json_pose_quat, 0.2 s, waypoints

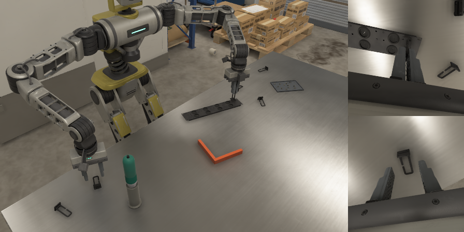R 405 -466 817, 0 0 -100, -42 -91 0, 44. L 445 297 831, 0 0 -100, 37 93 0, 4. Base. Camera 1062 -726 1590, -56 55 -62, 70 71 0
{"right": {"position": [0.405, -0.466, 0.817], "rotation": [0.002, -0.977, 0.215, 0.001], "gripper": 0.044}, "left": {"position": [0.445, 0.297, 0.831], "rotation": [0.002, -0.187, -0.982, 0.001], "gripper": 0.004}, "base": [0.000, 0.000, 0.000]}

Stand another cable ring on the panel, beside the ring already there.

{"right": {"position": [0.405, -0.466, 0.816], "gripper": 0.047}, "left": {"position": [0.445, 0.297, 0.830], "gripper": 0.000}}
